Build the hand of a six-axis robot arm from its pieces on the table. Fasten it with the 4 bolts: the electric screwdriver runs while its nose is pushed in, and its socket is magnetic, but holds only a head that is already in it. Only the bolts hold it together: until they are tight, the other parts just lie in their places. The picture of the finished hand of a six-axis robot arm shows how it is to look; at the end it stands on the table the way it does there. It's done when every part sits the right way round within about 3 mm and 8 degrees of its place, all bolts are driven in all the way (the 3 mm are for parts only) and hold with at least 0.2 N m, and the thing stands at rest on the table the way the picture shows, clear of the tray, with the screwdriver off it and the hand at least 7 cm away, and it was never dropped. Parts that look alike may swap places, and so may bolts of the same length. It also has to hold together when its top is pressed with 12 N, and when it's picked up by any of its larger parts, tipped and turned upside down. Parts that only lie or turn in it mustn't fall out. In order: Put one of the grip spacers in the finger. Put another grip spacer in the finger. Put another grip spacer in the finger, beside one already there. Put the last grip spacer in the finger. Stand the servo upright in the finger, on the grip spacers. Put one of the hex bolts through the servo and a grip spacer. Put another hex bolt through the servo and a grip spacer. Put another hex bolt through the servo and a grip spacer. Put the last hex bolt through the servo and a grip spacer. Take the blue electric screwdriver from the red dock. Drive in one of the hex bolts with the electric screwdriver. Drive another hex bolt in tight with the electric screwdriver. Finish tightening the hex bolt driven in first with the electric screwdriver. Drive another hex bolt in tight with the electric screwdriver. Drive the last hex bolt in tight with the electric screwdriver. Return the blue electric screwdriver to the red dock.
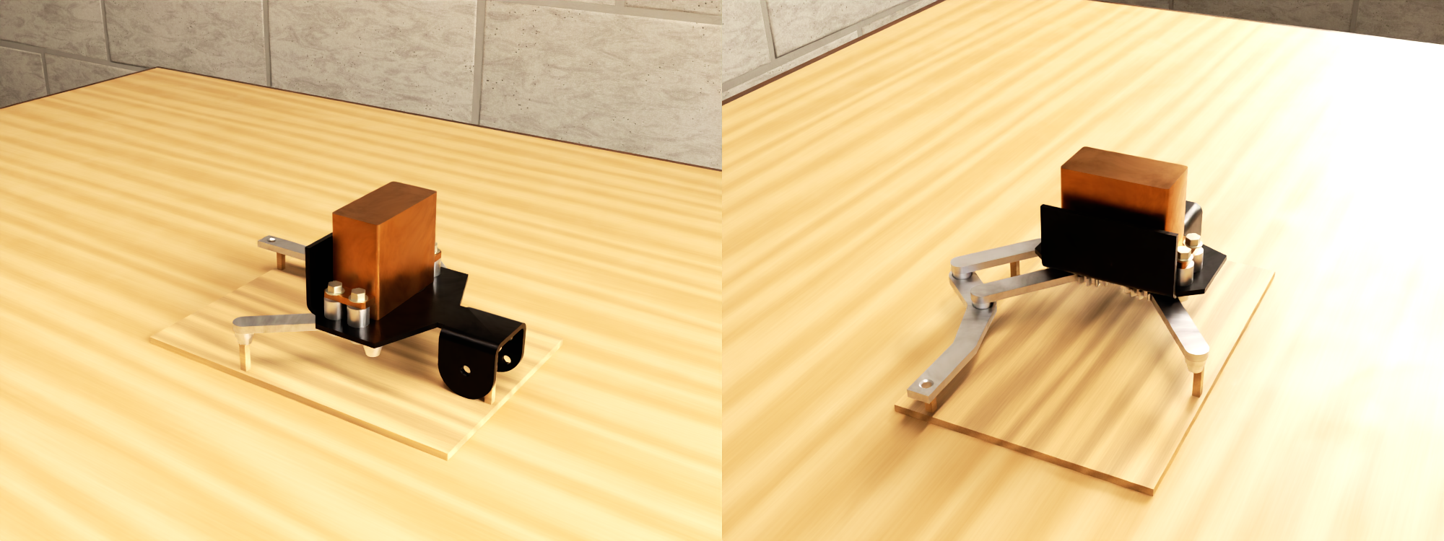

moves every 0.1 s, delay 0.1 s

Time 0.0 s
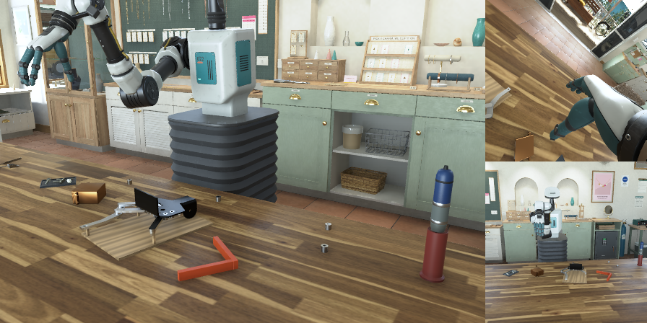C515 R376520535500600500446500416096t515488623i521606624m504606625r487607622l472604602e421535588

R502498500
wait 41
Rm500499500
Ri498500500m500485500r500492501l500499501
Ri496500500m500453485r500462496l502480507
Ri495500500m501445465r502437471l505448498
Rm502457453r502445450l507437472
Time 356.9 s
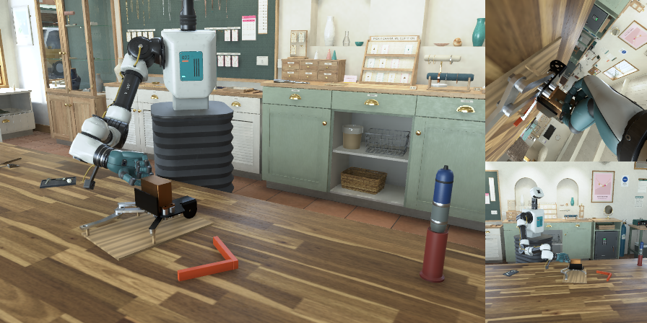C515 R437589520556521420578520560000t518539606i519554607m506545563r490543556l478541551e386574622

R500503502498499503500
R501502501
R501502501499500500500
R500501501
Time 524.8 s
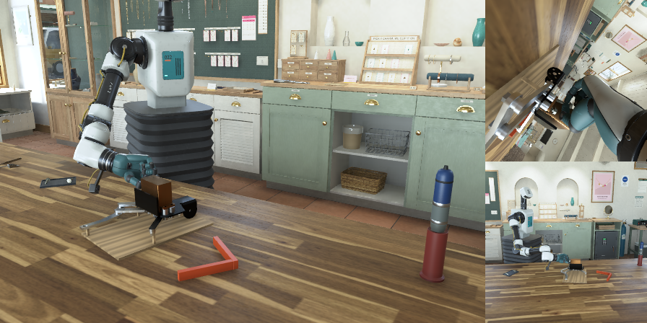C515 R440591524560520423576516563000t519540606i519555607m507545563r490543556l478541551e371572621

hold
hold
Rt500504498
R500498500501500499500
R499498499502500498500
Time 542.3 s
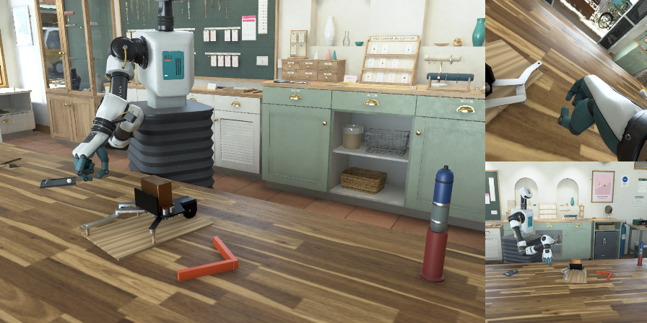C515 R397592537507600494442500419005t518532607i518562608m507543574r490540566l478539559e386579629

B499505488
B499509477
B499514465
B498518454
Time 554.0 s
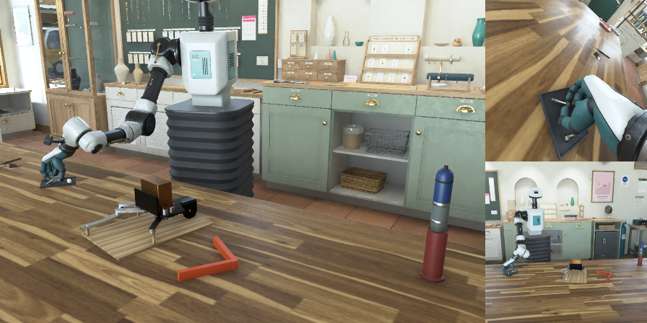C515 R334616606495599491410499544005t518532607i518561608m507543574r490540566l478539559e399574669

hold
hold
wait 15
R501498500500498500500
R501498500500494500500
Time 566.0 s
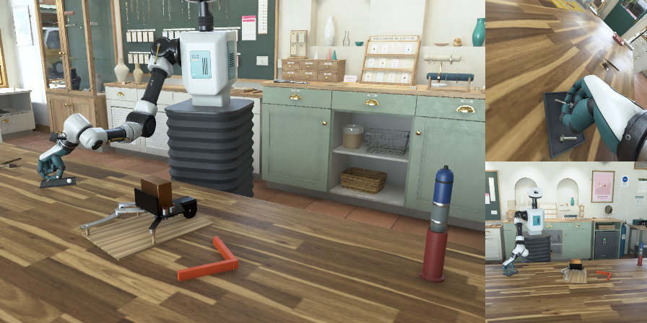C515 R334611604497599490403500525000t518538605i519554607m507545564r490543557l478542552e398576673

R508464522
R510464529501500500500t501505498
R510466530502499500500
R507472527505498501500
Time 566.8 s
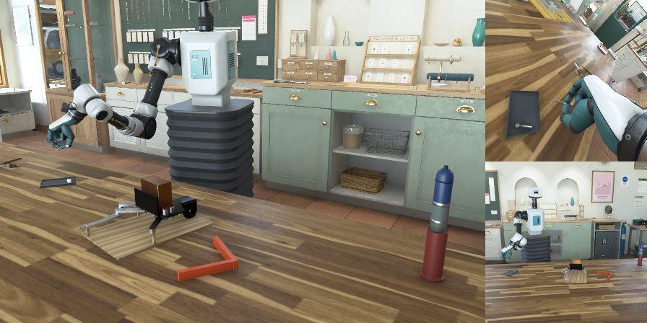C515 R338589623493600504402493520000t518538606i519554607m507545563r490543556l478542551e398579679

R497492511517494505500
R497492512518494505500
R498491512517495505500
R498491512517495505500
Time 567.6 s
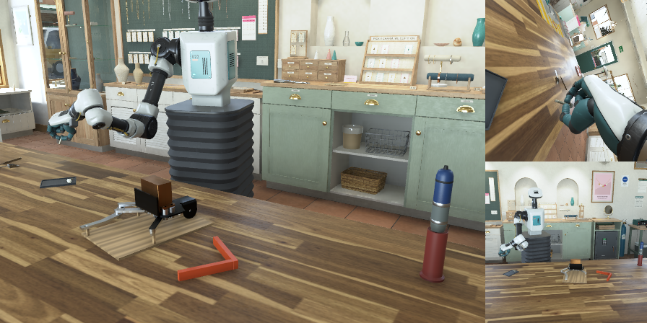C515 R334583635476583549403475495000t518538606i519554607m507545563r490543556l478542551e400579679

R500493513517494505500
R499494514517494505500
R499495514517494505500
R498495514518494505500
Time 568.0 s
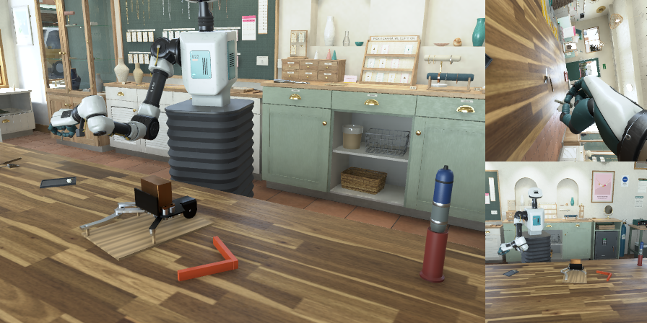C515 R333580641466567566406472480000t518538606i519554607m507545563r490543556l478542551e401581683

R499495514517495505500
R498494514517495505500
R498494514517494505500
R497493515518494505500
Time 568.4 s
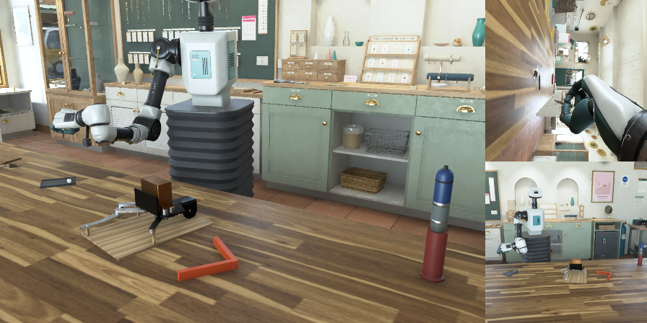C515 R331578647456546577410472466000t518538606i519554607m507545563r490543556l478542551e401584689

R498494515517494505500
R498494514516495504500
R499495512514496504500
R500496509510497503500
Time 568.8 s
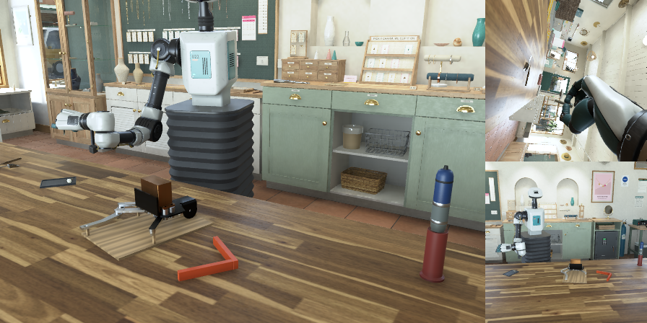C515 R329575653447523582415476452000t518538606i519554607m507545563r490543556l478542551e401586697

R501497506507498502500
hold
hold
hold
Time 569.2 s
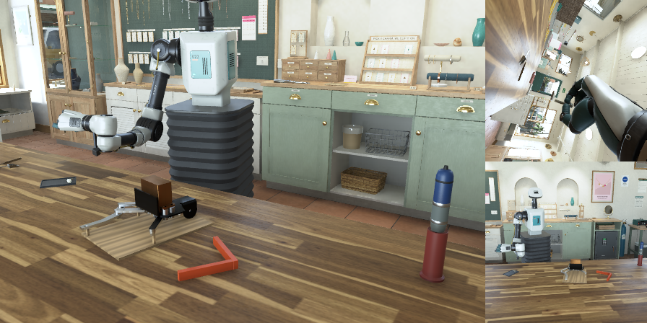C515 R329574655445515582417479448000t518538606i519554607m507545563r490543556l478542551e401586700

hold
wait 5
B503504503
B507510509
B513519517
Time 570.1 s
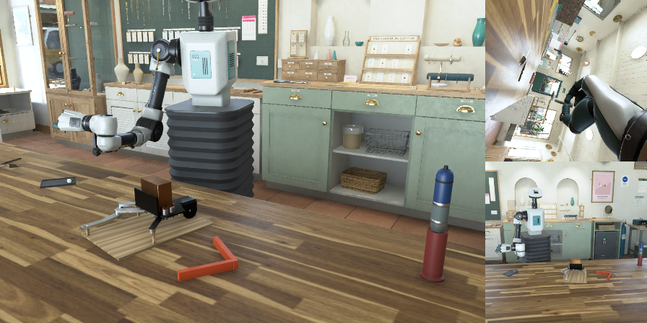C515 R331574652444515581418479447000t518538606i519554607m507545563r490543556l478542551e402586697

B519527524
B524535530
B528541536
B532547541
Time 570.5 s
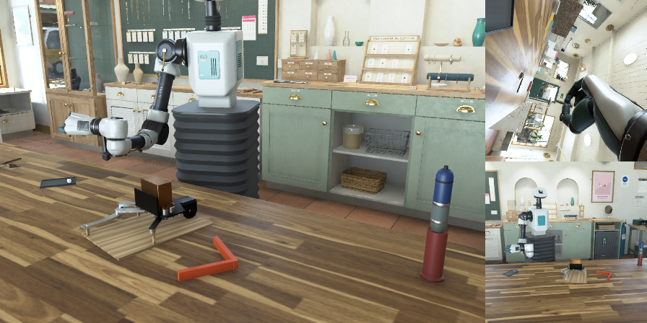C515 R347574627437515576423479441000t518538606i519554607m507545563r490543556l478542551e415586679

B535552545
Rt502505498 B537556549
B538558550
R501498501 B539559551
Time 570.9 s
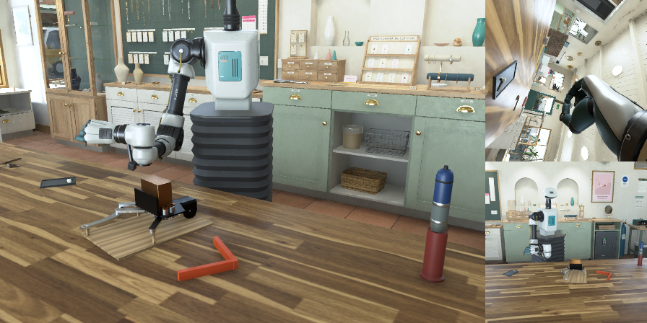C515 R378574591427515567431479430000t518538606i519554607m507545563r490543556l478542551e437586651

B539559551
B538557550
B536554547
B533550544
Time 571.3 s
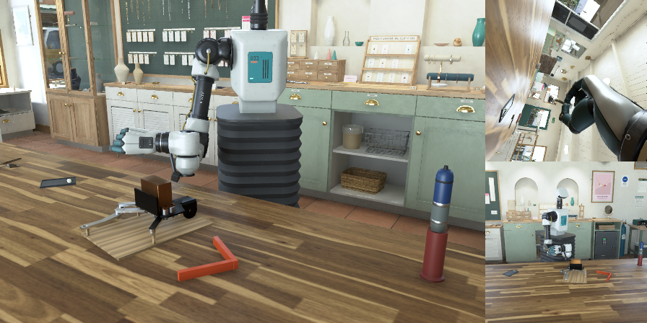C515 R415574557418515556442479421000t519538606i519554607m507545563r490543556l478542551e464586626

Rt500505498 B531546540
B526539534
B522533528
B517524522
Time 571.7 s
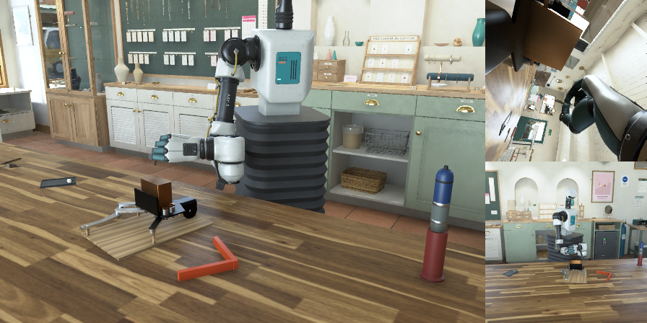C515 R444574537413515547451479416000t518539606i519554607m507545563r490543556l478542551e486586611

Rt501506497 B512516515
B506508507
hold
hold
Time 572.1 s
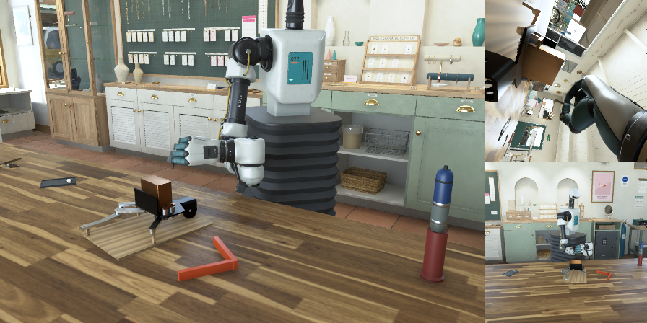C515 R452574532412515544453479414000t518539606i519554607m507545563r490543556l478542551e492586607

hold
hold
hold
hold
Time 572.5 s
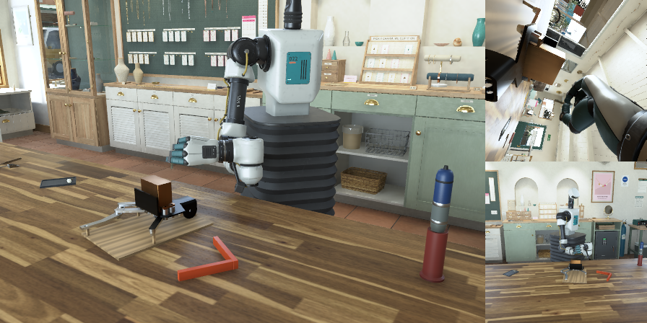C515 R452574533412515545453479414000t518539606i519554607m507545563r490543556l478542551e492586607

hold
hold
hold
hold
hold
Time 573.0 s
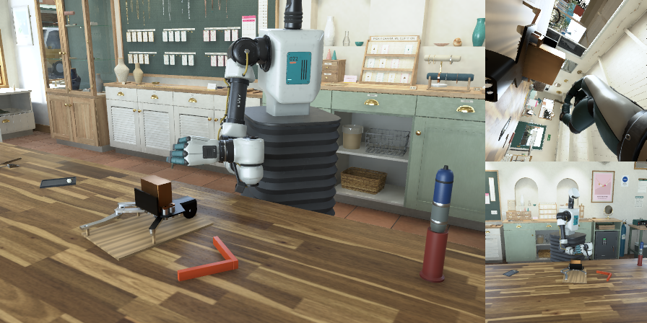C515 R452574533412515545453479414000t518539606i519554607m507545563r490543556l478542551e492586607

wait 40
R501498500
R501500493
R501502484499500500500
R501503476
R502504472499500500500
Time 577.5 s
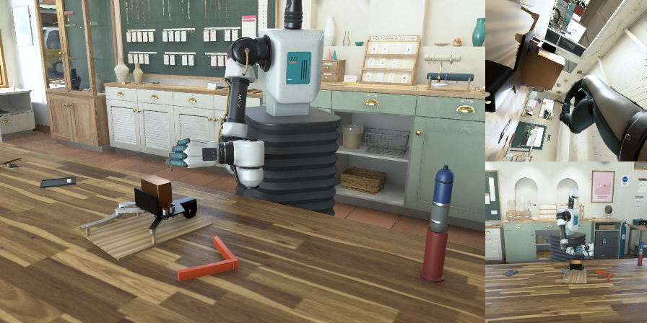C515 R452575526412515545453478415000t518539606i519554607m507545563r490543556l478542551e493585602

R503505469498499501500i500495498
R503505467
R502504468498500500500
R501503469
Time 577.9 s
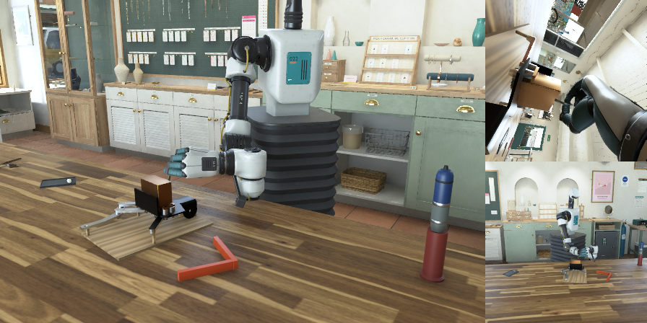C515 R453578513412515544453476415000t518539606i519554608m507545563r490543556l478542551e497580590

R501505473499499500500i501495497
R500509478499499500500t503506497
R499514488
R498518498
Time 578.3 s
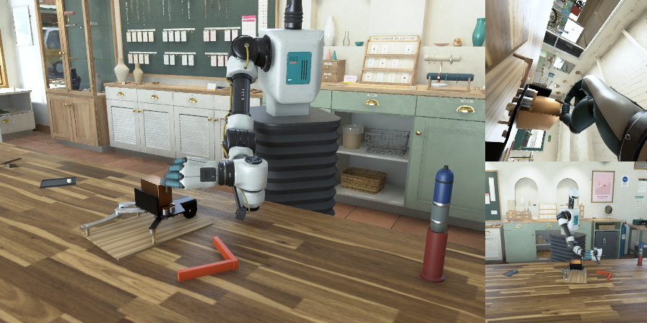C515 R452582503412515544453475415000t519539606i519554608m507545563r490543556l478542551e499575581

R497517504
R496512505t500505497
R497505504
hold
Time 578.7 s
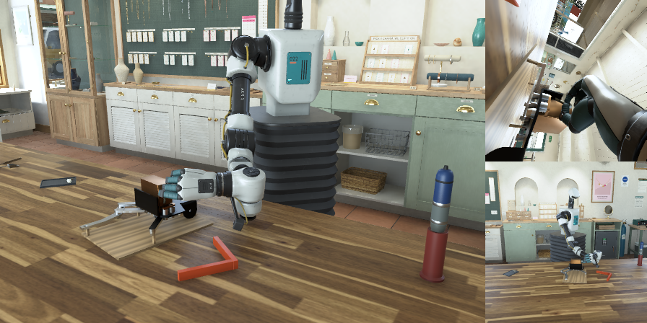C515 R451588504411516544454475415000t519539606i519554608m507545563r490543556l478542551e498575582

R500498501
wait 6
Rt500505498
hold
hold
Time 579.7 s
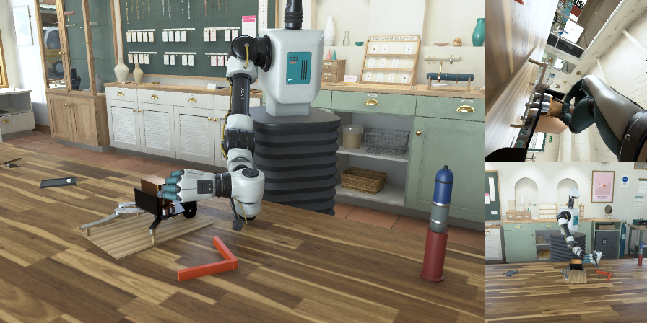C515 R451588504411516544454475415000t518539606i519554608m507545563r490543556l478542551e498575582

hold
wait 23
Ri501495496
hold
hold
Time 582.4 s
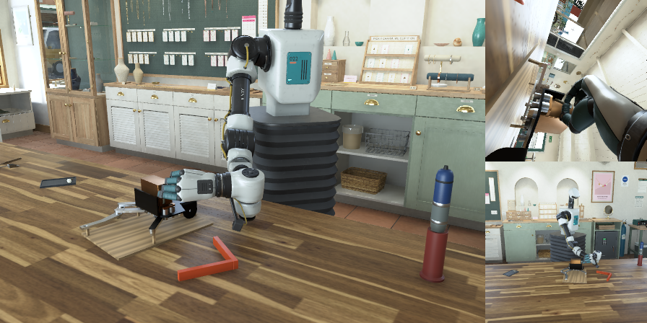C515 R451588504411516544454475415000t518539606i519554607m507545563r490543556l478542551e498575582

hold
hold
R501499501501500499500
R501501501502500498500
R501501500
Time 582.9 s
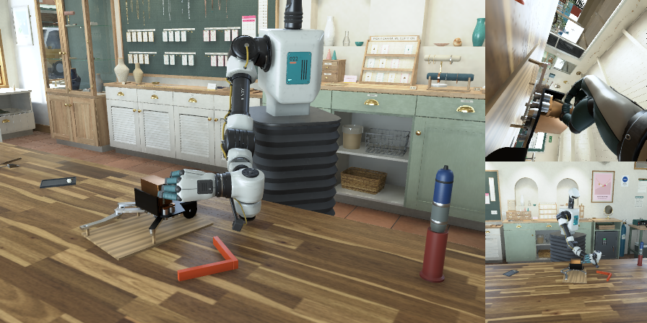C515 R451589504412516544453476415000t518539606i519554607m507545563r490543556l478542551e498575582

R501501500
R501501501500500499500
R501501501
R501500501
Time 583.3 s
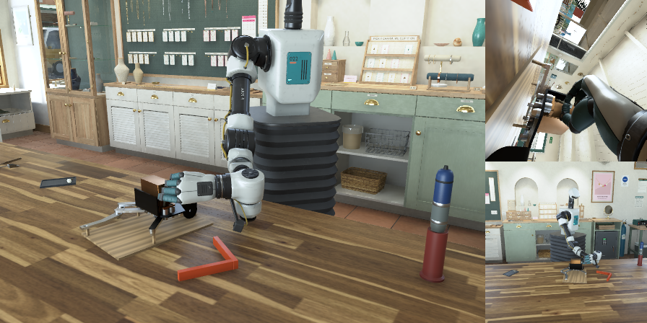C515 R451590504412517544453478415000t518539606i519554607m507545563r490543556l478542551e499575581

R501499501
R501499502
R501499503
R502499503
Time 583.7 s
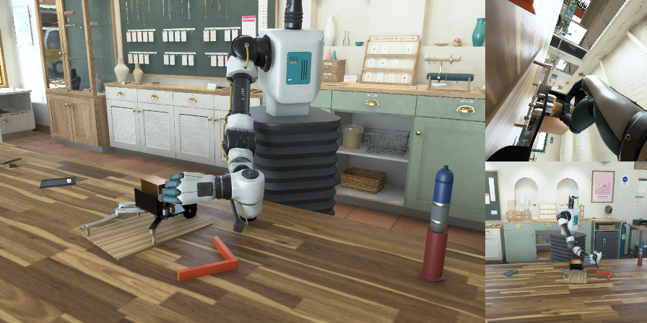C515 R451591504412517544453478415000t518539606i519554607m507545563r490543556l478542551e499575582

R502499503
R502499503
Ri501494497
R502498503
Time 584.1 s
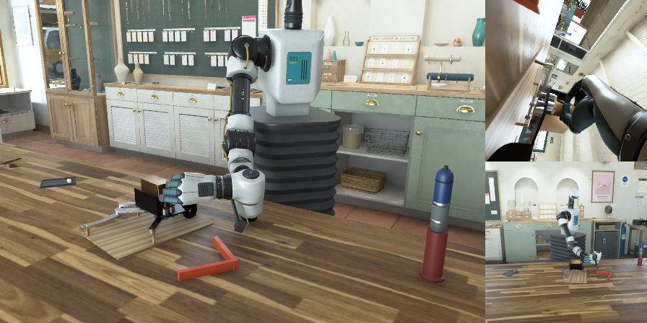C515 R451591505412517544453478415000t518539606i519554607m507545563r490543556l478542551e499576582

hold
R502498502
R502498501
R501498500501500499500
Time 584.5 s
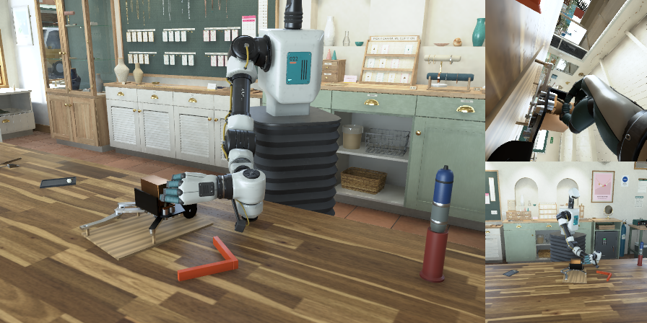C515 R452591505412517544453478415000t518540606i519553607m507545563r490543556l478542551e499576583

R501498500503500498500i501494496
R500498499502500498500
R500499499501500498500
R499498500501500498500
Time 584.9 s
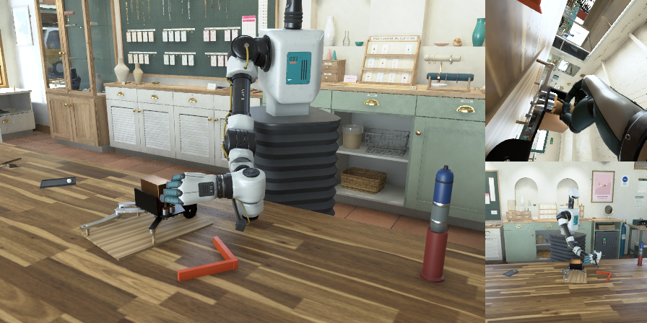C515 R452591505412518545452481414000t518540606i519553607m507545563r490543556l478542551e499576582

R499498500502500498500
hold
hold
hold
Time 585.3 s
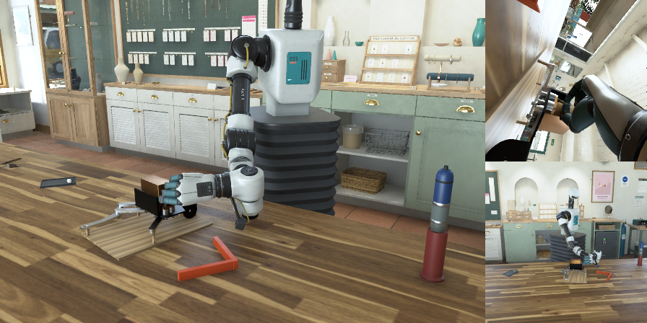C515 R451591504413519545452484414000t518540606i519553607m507545563r490543556l478542551e499575582

hold
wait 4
R501498500501500499500
R500498499502500498500
R499499499503500497500
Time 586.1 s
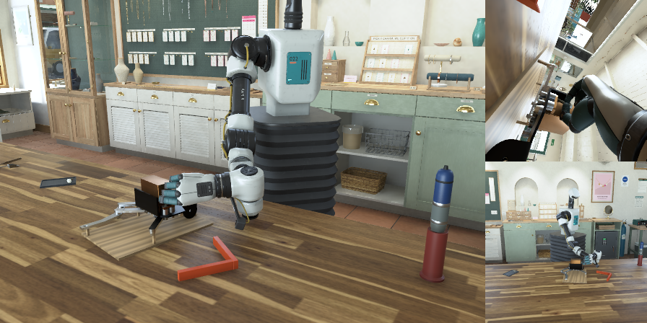C515 R451591504413519545452486414000t518540606i519553607m507545563r490543556l478542551e499575581

R499500500503500497500
hold
R500499500501500498500
hold
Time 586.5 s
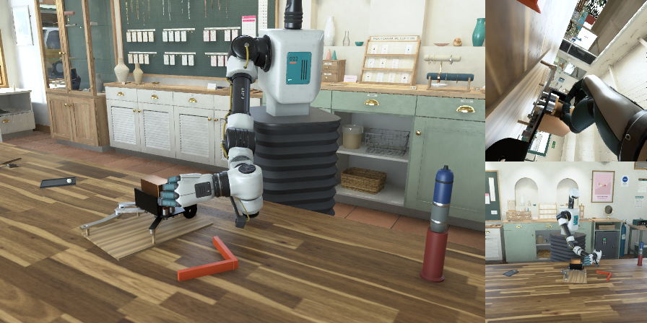C515 R450592504414521546451490413000t518540606i519553607m507545563r490543556l478542551e499575581

R501499500
hold
hold
hold
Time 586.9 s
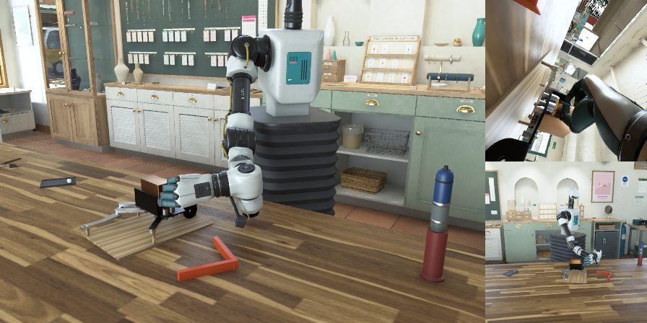C515 R450592503414521546451491413000t518540606i519552607m507545563r490543556l478542551e499575580

R501499501
hold
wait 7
Rt500503499i501497498
Rt500501500i500499500
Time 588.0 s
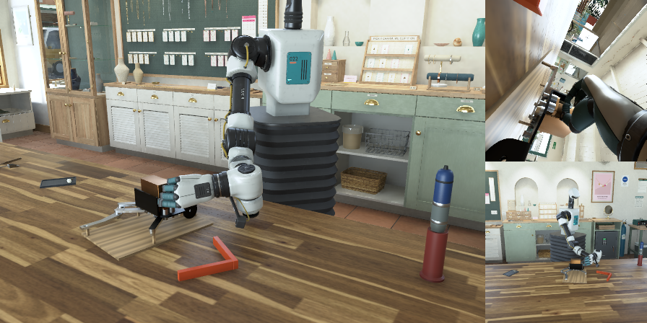C515 R450593503414521546451491413000t518540606i519552607m507545563r490543556l478542551e499575580

Rt500498500i500502500
Rt500497500i499503500
hold
Ri500501500
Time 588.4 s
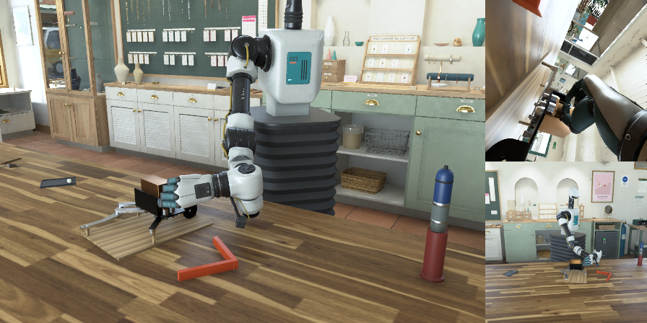C515 R451593503414521546451491413000t518537606i519555607m507545563r490543556l478542551e499575580

Rt500498500i499503500m500500501
hold
R500497501i500503500
Rr500499501l500500501
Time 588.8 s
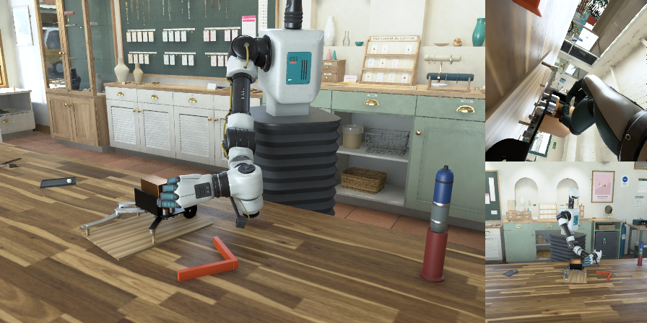C515 R451593503414521546451491413001t518536606i518558607m507545564r490543556l478542551e499575580

Rt500497500i500503500m500499503r500498504l500499503
R502498500m500500506r500498506l501498505
R503497499m500499507r500498506l501498506
R505497498m499500506r500499505l500499505
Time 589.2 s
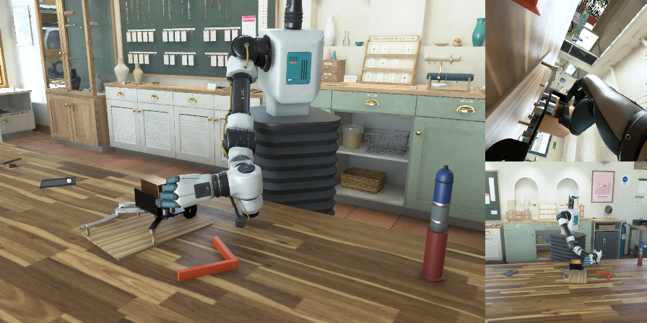C515 R451592503414521546451491413004t518533606i518561607m507544568r490541560l479540555e499574580

R507496497m499500505r500499504l500499504
R508495496
R509491495m500500502r500500502l500500501
R509486495
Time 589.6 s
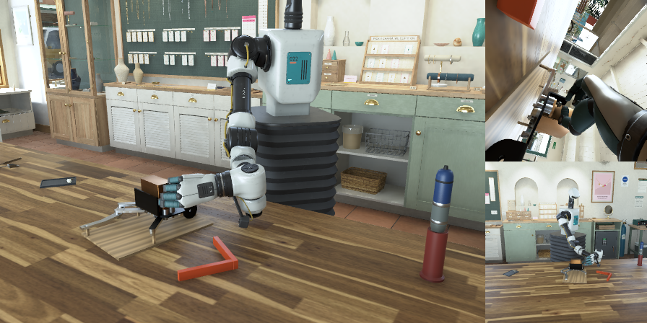C515 R453591501414521546451491413005t518533606i518561608m506544574r490540565l479539559e501573578

R510479494
R510472494
R509469494
R507472497
